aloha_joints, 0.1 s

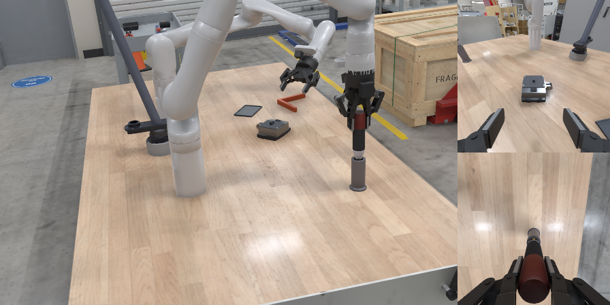R joints -7 29 16 89 -8 64 115, 519 -478 203, 0 0 -100, 100 0 0, 33. L joints -15 81 -59 54 4 93 113, 514 91 123, -64 -61 -47, -69 72 0, 85. Camera -45 -1741 753, 14 90 -41, 98 -20 -9
[-0.254, 1.408, -1.033, 0.942, 0.073, 1.627, 1.964, 1.00, -0.127, 0.507, 0.286, 1.548, -0.147, 1.109, 2.014, 0.39]

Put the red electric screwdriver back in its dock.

[-0.254, 1.408, -1.033, 0.941, 0.073, 1.627, 1.963, 1.00, -0.117, 0.517, 0.300, 1.563, -0.159, 1.086, 2.024, 0.28]
